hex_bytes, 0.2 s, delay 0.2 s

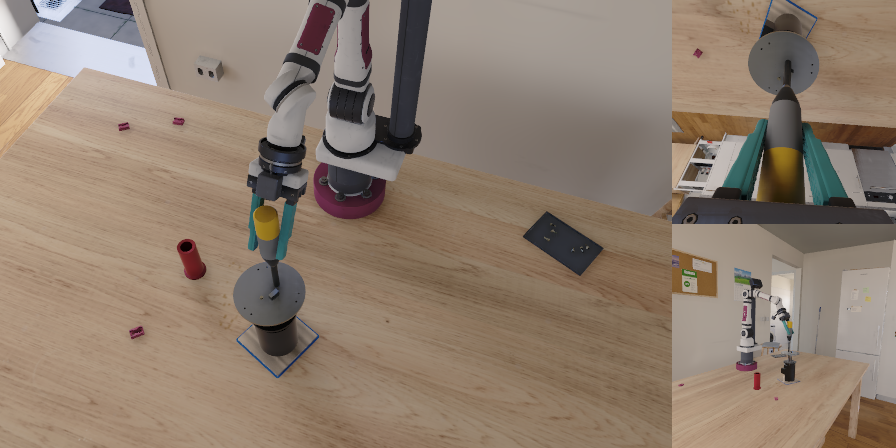R -112 785 513, -19 87 -46, 93 0 -37, 37. Camera 1118, 0 82 58, 100 1 0

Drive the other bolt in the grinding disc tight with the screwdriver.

803800804800800800A7C
